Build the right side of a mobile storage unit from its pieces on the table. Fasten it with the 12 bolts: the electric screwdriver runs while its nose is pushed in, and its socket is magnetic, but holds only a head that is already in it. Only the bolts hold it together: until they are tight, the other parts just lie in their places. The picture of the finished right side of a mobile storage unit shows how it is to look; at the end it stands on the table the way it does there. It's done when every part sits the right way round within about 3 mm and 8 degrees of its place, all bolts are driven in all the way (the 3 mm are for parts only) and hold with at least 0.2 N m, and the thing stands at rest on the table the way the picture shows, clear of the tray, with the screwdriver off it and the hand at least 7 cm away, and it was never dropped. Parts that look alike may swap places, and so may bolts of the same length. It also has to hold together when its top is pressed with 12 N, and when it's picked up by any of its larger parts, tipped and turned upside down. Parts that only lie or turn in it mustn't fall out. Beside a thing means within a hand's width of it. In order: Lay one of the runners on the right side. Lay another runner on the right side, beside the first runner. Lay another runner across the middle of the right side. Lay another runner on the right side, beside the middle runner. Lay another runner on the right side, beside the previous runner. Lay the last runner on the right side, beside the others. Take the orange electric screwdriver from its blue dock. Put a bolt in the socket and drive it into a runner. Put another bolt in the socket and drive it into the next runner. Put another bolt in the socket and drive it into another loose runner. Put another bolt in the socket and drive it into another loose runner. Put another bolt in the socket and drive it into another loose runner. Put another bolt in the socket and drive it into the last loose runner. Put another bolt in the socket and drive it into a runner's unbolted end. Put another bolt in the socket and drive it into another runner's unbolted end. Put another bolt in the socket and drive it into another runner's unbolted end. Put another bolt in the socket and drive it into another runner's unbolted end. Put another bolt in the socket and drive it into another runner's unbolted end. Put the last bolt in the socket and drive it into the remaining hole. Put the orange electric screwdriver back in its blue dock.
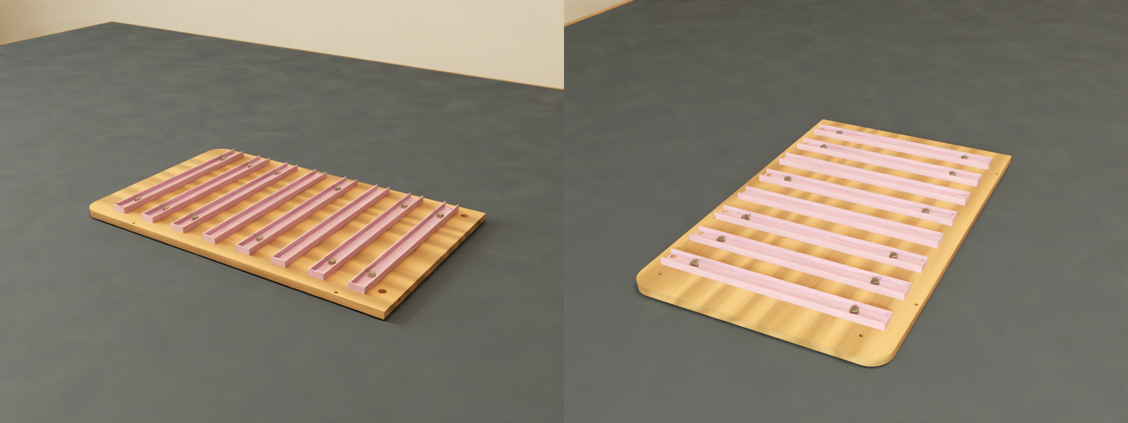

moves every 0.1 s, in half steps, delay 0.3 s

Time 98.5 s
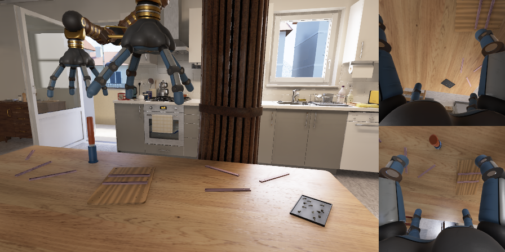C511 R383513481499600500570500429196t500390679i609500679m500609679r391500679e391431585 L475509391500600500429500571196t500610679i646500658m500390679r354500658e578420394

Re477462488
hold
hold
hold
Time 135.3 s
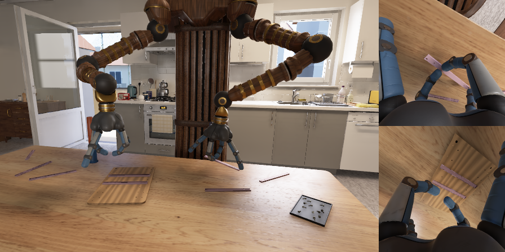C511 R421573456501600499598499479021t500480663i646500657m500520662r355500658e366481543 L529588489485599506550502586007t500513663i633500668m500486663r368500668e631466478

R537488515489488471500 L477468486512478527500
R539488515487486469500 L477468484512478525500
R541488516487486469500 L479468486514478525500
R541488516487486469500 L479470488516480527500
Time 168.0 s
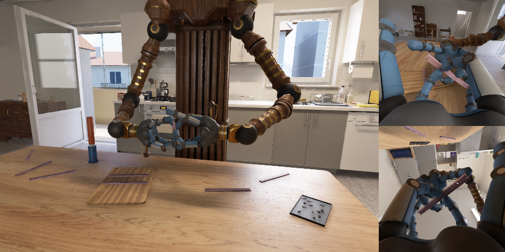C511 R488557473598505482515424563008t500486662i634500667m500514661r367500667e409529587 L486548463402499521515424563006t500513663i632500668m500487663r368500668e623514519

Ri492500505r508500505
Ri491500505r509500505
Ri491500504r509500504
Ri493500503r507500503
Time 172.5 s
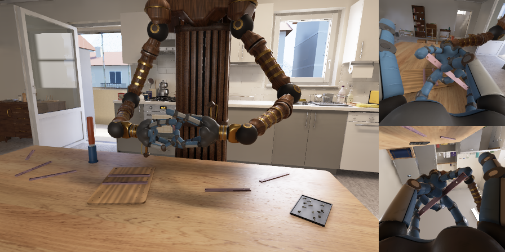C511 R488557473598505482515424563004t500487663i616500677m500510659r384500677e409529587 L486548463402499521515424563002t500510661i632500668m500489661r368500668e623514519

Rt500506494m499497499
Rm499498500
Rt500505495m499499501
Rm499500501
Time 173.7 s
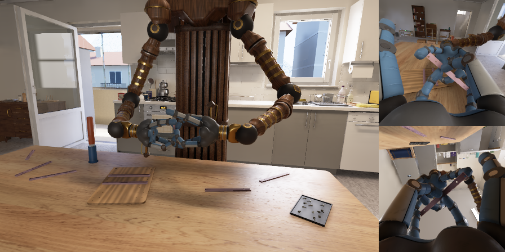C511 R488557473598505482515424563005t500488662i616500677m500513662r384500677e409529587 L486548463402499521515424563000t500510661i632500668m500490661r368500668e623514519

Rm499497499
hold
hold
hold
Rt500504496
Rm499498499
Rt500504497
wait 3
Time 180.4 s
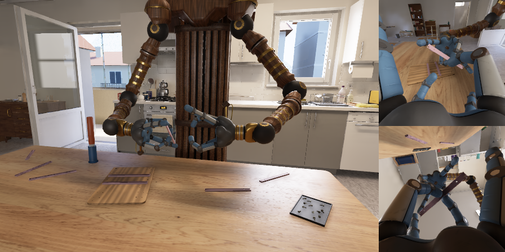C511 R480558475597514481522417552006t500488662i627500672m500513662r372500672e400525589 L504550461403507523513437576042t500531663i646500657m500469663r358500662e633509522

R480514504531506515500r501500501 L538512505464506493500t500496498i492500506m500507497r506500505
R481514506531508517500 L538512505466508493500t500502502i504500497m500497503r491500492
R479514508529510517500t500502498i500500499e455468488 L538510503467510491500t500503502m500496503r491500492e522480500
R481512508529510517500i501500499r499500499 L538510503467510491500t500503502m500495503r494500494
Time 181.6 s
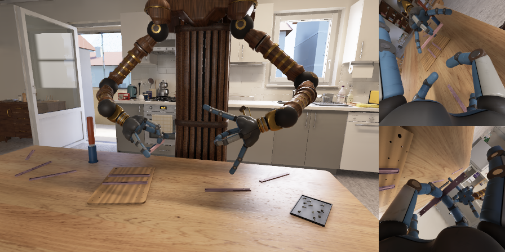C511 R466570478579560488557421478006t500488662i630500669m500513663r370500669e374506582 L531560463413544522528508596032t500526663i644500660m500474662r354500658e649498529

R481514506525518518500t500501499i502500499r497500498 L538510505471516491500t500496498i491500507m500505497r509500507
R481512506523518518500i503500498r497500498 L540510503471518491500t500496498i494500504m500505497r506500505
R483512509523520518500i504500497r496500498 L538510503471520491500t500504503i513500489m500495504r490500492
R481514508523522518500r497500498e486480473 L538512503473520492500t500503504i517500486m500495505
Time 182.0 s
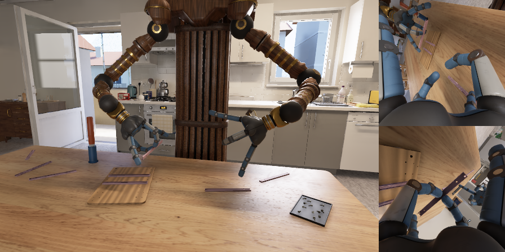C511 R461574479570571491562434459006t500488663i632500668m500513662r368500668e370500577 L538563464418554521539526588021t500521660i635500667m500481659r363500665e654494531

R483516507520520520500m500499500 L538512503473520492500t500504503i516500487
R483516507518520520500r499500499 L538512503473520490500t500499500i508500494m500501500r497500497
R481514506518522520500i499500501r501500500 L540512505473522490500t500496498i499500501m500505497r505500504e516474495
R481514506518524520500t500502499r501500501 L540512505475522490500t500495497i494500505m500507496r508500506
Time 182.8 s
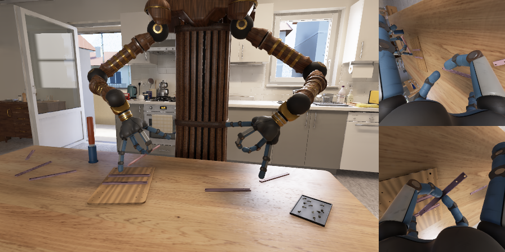C511 R452582481542591497554472420006t500488663i636500666m500513663r364500666e366495568 L557570465434573517569551551016t500519660i638500664m500483659r362500664e661485534

R481516506512524521500i503500497r495500496 L538512505477526488500i503500497m500499501
R479514506512526521500i503500497r495500496 L540512505479526488500t500499500i503500497r499500499
R479514506510526521500i502500498m500499500 L538510505479526490500i504500496
R479516506510526521500i503500498r496500496 L536510505481526488500e511474491
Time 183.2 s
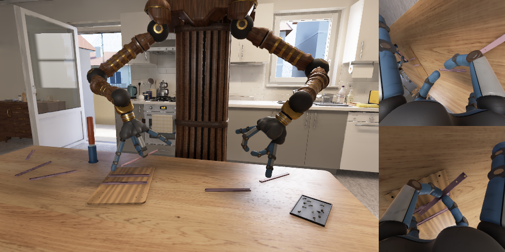C511 R448585482529596500542487410006t500488663i638500664m500513663r363500665e368495564 L565573465442580516580552530023t500522663i643500660m500479662r355500658e663481534

R479516508510526523500r498500498 L536510503481528488500i503500497
R479516506510526523500i501500499m500500499 L536512505481528488500
R481518506508526521500t500500499i501500499 L536512505483528488500
R487524507507520517500r496500496 L536510505483530488500
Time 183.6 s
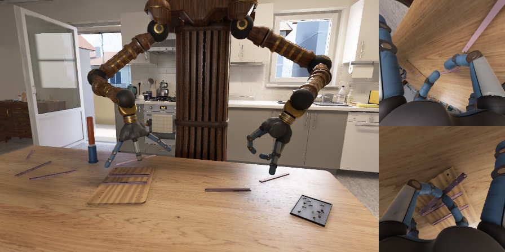C511 R443589483514599504524501403006t500488663i642500661m500513663r359500662e371497560 L574576466452587513588548504022t500521663i643500660m500479662r354500658e666476534

R492530505505512512500i501500499 L536510505483530486500i503500497
R496526502t500502499i498500501m500497499r497500497e512506483 L538512505485530487500
R500518500t500504498i494500505m500495498r499500500 L536512505487530487500
R498510502i492500506m500495497r503500502 L536510505487530487500i503500497
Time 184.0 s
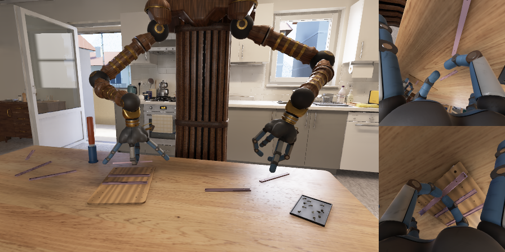C511 R439594484501600509506509401007t500487663i643500660m500513662r360500663e375500557 L583579466462592511589539477022t500521663i642500661m500479662r354500658e668471534

Ri492500506m500496498r504500503 L536510505487530487500
R500498502t500503497i492500506m500498499r506500504 L538510503489530487500i503500497
Rt500502498i493500505m500500501r505500504 L538510503489530487500i506500495e504472478
Ri497500502m500501501r502500501 L536510503489532487500
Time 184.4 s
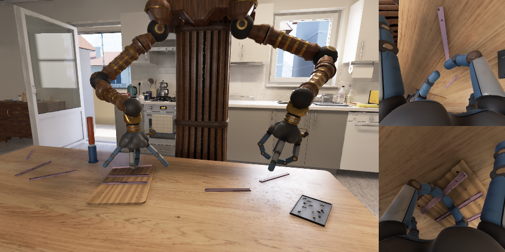C511 R439598484499600509505509401004t500488663i637500665m500511661r363500665e376500556 L591583467474596508584527453022t500521663i640500663m500479662r354500658e670466532

Ri501500499r499500499 L534510505491532485500
Ri505500496r495500496 L536510505491530485500
Rt500501499i507500495r495500496 L536512507491530485500
Ri507500495r495500496 L532512507493530487500
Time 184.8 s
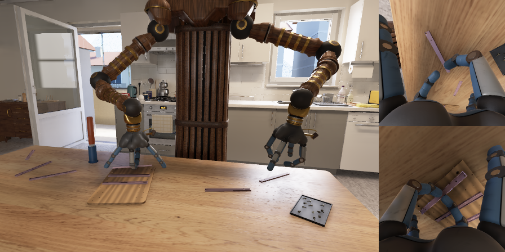C511 R439598484499600509505509401005t500488663i630500670m500513662r368500668e376501556 L601586467487599505570513430022t500521663i645500659m500479662r354500658e671460528

Ri506500496r496500497 L528510506493528487500
Ri504500497r496500497 L520508504495518492500
Ri503500497 L512504503496510496500
Ri502500498r498500498
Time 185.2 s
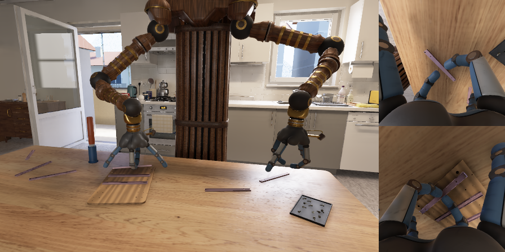C511 R439598484499600509505509401005t500488663i637500665m500513663r362500664e376500556 L609589468496600502555504416022t500521663i646500658m500479662r354500658e671456526

Ri502500498 L502498502
Ri502500499 L500498502500500498500
Ri502500499r499500499
Rr499500499
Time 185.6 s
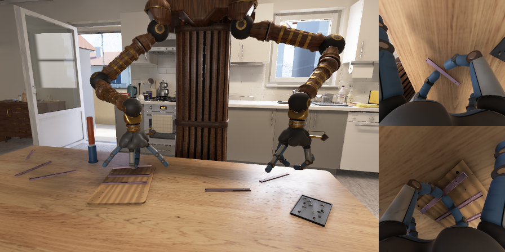C511 R439598484499600509505509401005t500488663i641500662m500513663r359500662e376500556 L611590468499600500548500413022t500521663i646500658m500479662r354500658e672456526

hold
Ri501500499
Rr499500500
hold
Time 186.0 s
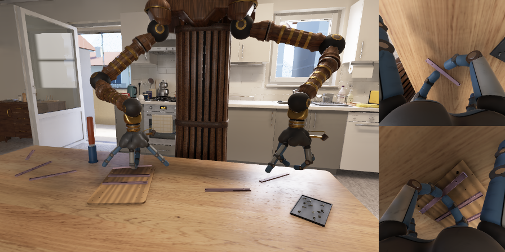C511 R439598484499600509505509401005t500488663i643500660m500513663r358500660e376500556 L611590468500600500548500412022t500521663i646500658m500479662r354500658e671456525

hold
Ri499500500r500500499
hold
hold
hold
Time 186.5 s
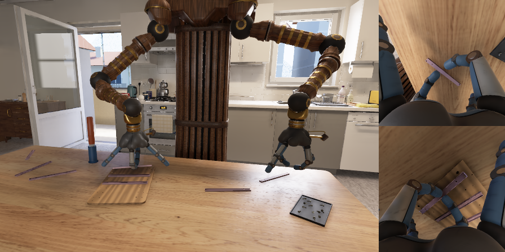C511 R439598484499600509505509401005t500488663i644500659m500513663r356500660e376500556 L611590468500600500548500412022t500521663i646500658m500479662r354500658e671456525

hold
hold
hold
hold
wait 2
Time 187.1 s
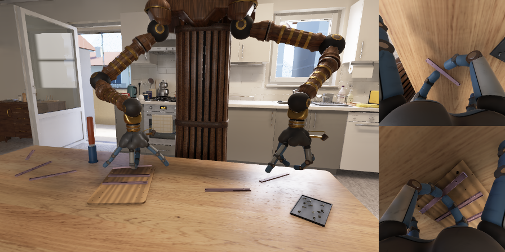C511 R439598484499600509505509401005t500488663i643500660m500513663r361500664e376500556 L611590468500600500548500413022t500521663i646500658m500479662r354500658e671456525

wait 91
Rt500501500
Rt500501500
Rt500500499
hold
hold
Rt500501500
Ri500500501m500499499r495500496
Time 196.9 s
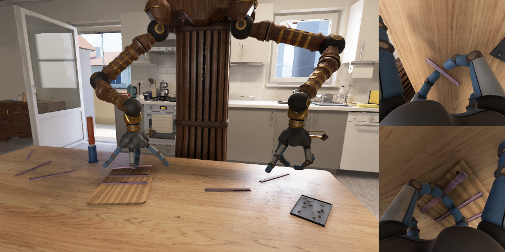C511 R439598484499600509505509401006t500487663i643500660m500513663r361500664e376500556 L611590468500600500548500413022t500521663i646500658m500479662r354500658e671456525

Ri499500502m500498499r496500497
Rt500501499i496500503m500499499
Ri498500502r499500499
hold
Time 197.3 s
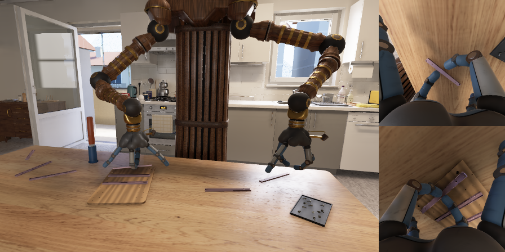C511 R439598484499600509505509401005t500488663i644500660m500512662r359500662e376500556 L611590468500600500548500413022t500521663i646500658m500479662r354500658e671456525

Ri500500499r499500499
Ri501500499m500500501r500500499
hold
Ri505500496
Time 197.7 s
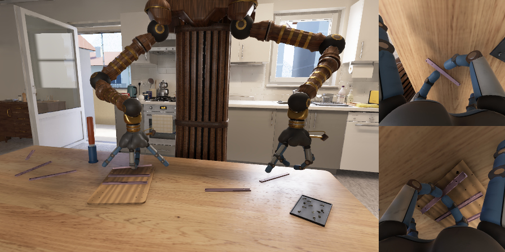C511 R439598484499600509505509401005t500488663i642500661m500512662r358500661e376500556 L611590468500600500548500413022t500521663i646500658m500479662r354500658e671456525

Rr499500500
Rm500499499r499500500
hold
Rr500500499
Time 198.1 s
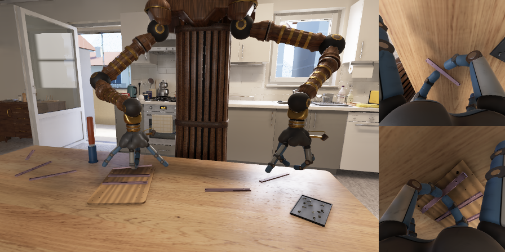C511 R439598484499600509505509401006t500488663i642500661m500513663r358500660e376500556 L611590468500600500548500413022t500521663i646500658m500479662r354500658e671456525

hold
hold
hold
hold
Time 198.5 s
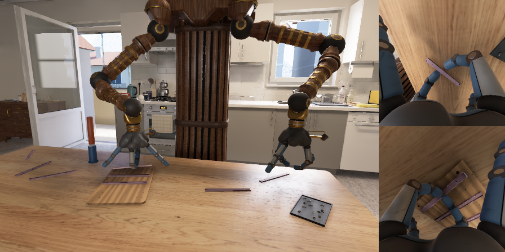C511 R439598484499600509505509401006t500488663i644500660m500513663r360500663e376500556 L611590468500600500548500413022t500521663i646500658m500479662r354500658e671456525

Ri501500499
Rr494500495
hold
hold
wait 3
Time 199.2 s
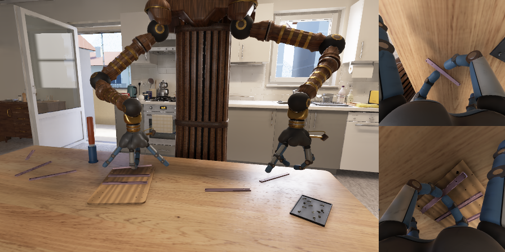C511 R439598484499600509505509401006t500488663i643500661m500513663r357500661e376500556 L611590468500600500548500413022t500521663i646500658m500479662r354500658e671456525

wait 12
R500500502498502502500 L498500504
R500500502496504502500 L491504507
R500500500494504501500 L483510511
R500500496490508503500 L473522516
R500502496488510505500 L462532521
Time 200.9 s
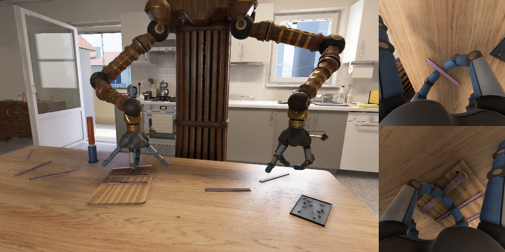C511 R439598484499600508503508400006t500488663i643500661m500513663r357500660e376501557 L611590469500600500548500413022t500521663i646500658m500479662r354500658e671456525

R498506498492506503500 L460538519
R498508500496500502500 L467538515
R498508502 L483530509
R500506502 L495516506498502500500t500497500m500503500
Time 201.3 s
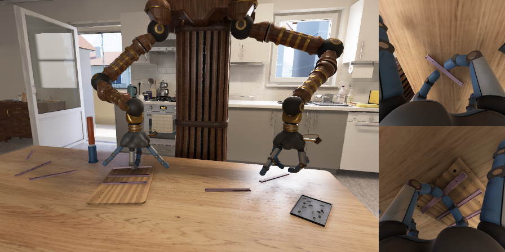C511 R439599483496600501498501400006t500488663i643500661m500513663r357500660e376502559 L603597472500600500548500413022t500521663i646500658m500479662r354500658e668464524

R500504502 L500506502t500495500m500504500
R500504502i501500499 L498500502m500505500
Rt500500501r499500500 Lt500495500m500505500
Rt500499501i501500500m500501500r499500500 Lt500495500m500505500
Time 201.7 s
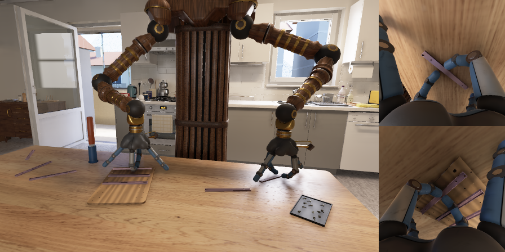C511 R439600483496600500498500400006t500488662i643500661m500513663r357500660e376503559 L601602473500600500548500412017t500518663i646500658m500481663r354500658e667468524

Rt500498501i501500499m500502500 Lt500495500m500505500
Rt500497501m500503500 Lt500498500m500505500
Rt500496501m500503500 Lt500499499i499500500m500502498r502500501
R500502502t500495501m500504500r497500498 Li498500502r504500503
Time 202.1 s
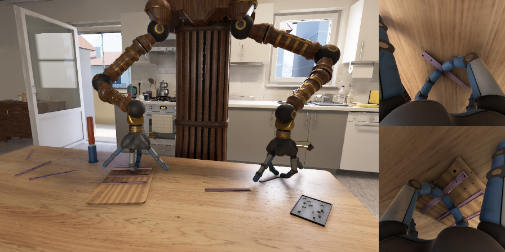C511 R439600483496600500498500400006t500488662i642500661m500513662r356500659e377503559 L601602473500600500548500412008t500513663i646500658m500486663r354500658e666468524

Rt500496500m500502500 Li497500503r506500505
Ri501500499r496500497 Li494500505
Rt500499500r497500498 Li497500503r504500504
Ri502500498r498500498 Li498500502r504500503
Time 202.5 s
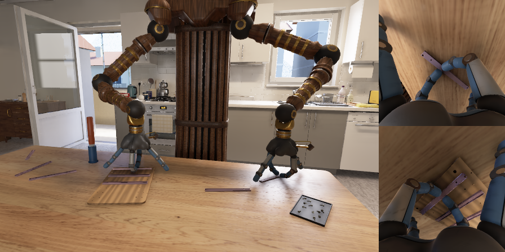C511 R439601483496600500498500400014t500483663i642500661m500517662r359500662e377503559 L601602473500600500548500412007t500513663i645500659m500486663r357500660e667468524

Ri503500498r498500498 Li498500501
R500498502t500504500m500497500 Li499500500r501500500
Rt500505500i502500498m500496500 Lr501500500
Rt500505500m500496500
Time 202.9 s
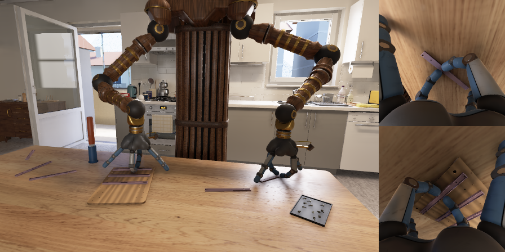C511 R439601483496600500498500400016t500482663i644500659m500517662r356500659e377503559 L601602473500600500548500412007t500513663i641500662m500486663r363500665e667468524

R498498502t500505500m500495500 Li505500496r500500501
Rt500501499i499500501m500498499r501500501 Lm500502499
Ri496500504r504500504
Ri494500505r505500505 Lr498500499
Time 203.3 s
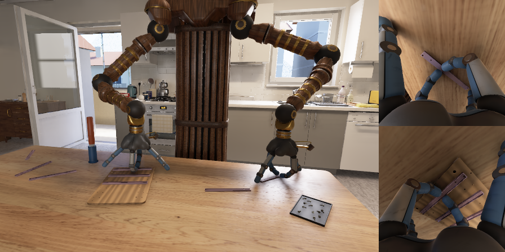C511 R439600483496600500498500400009t500486663i646500658m500515663r355500658e377503559 L601602473500600500548500412007t500513663i636500666m500486663r364500665e666468524

Ri494500505m500499498 Lr497500497
Ri497500503r502500501
Ri497500502m500498499
Ri497500502r498500498 Lr496500497
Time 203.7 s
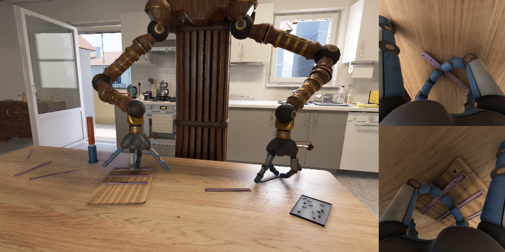C511 R439600483496600500498500400009t500486663i641500662m500514663r358500661e377503559 L601602473500600500548500412007t500513663i638500665m500486663r362500665e667468524

Ri498500501
Ri499500501
hold
hold
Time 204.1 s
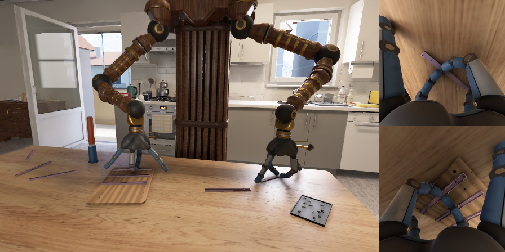C511 R439600483496600500498500400009t500486663i637500665m500514663r364500666e377503559 L601602473500600500548500412007t500513663i638500665m500486663r362500664e667468524

hold
R498500500
hold
R500502502
hold
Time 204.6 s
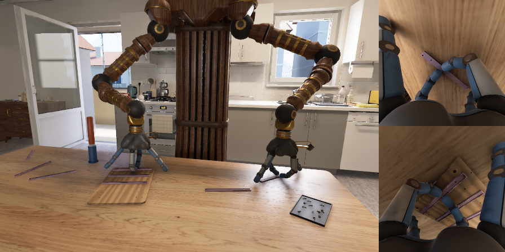C511 R439600482496600500498500400009t500486663i637500665m500514663r364500666e377503559 L601602473500600500548500412007t500513663i638500665m500486663r359500663e667468524

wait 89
Rm500498499
hold
hold
hold
hold
hold
hold
hold
hold
hold
hold
hold
hold
hold
hold
hold
hold
hold
hold
hold
hold
hold
hold
hold
hold
hold
hold
hold
hold
hold
hold
hold
hold
hold
hold
hold
hold
hold
hold
hold
hold
hold
hold
hold
hold
hold
hold
hold
hold
hold
hold
hold
hold
hold
hold
hold
Rm501498499
hold
hold
hold
hold
hold
Rm500498499
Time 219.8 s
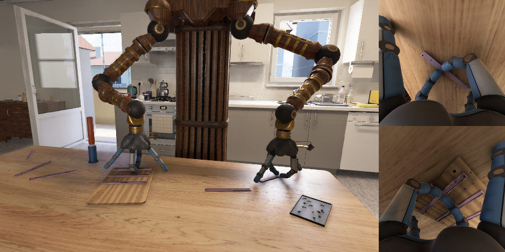C511 R439600483496600500498500400009t500486663i637500665m500514662r364500666e377503559 L601602473500600500548500412007t500513663i638500665m500486663r359500663e667468524

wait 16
Rr496500497
R499498506502502500500t500502499i498500501m500498498r497500497 L500496502t500498499i502500498m500503499r501500501
R499496508506504503500r498500498 L500494502i501500499
R499498508506502503500i497500502 L500492504m500503498r502500501
Ri497500502m499497498r505500503 L500490504i502500498m500504498r502500501
R500502504r506500504 L500486502r501500501
R500504502r506500504 L498482502i503500498r505500503
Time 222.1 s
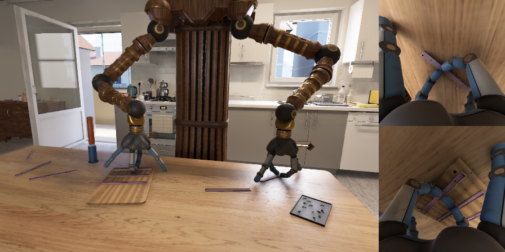C511 R439600484495600504497503400009t500486663i634500667m501514662r362500664e377503558 L602601473500600500548500412007t500513663i636500666m500486663r362500664e667467524

R500504504 L498480502
L500480502r502500502
R500504502 L500484502r502500502
R500506500 L500486502
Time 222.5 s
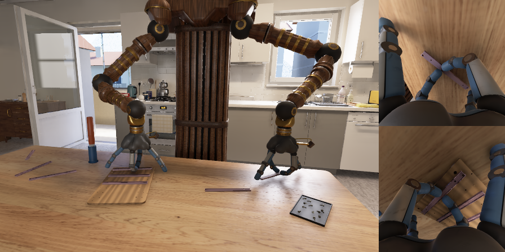C511 R439600484495600503497503400009t500486663i633500667m500515662r368500668e377503558 L601597473500600499548499412007t500513663i636500666m500487664r367500667e668465524

Lr498500498
R500504504m500497499
Lm500504497
L498498502
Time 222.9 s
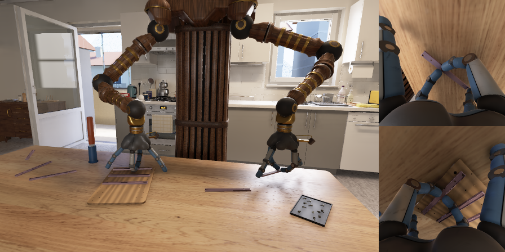C511 R439600484495600504497503400009t500486662i633500667m500515662r368500668e378503558 L602595473500600499548500412007t500513663i637500665m500487664r369500670e669463524

hold
R500504502
hold
hold
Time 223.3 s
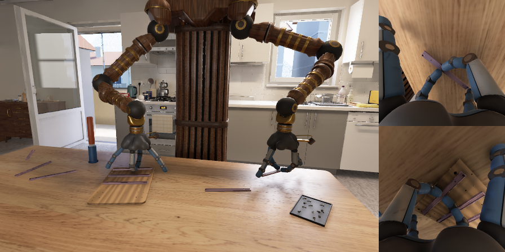C511 R439600484496600504497503400008t500486662i633500667m500514662r368500668e377503558 L602595473500600500548500412007t500513663i637500665m500487663r368500669e669463524

hold
hold
hold
hold
Rt500501500
hold
hold
hold
hold
hold
hold
hold
hold
Rm499497498
hold
hold
hold
Rm500497498
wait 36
Lm500504496
hold
hold
hold
Lm500504498
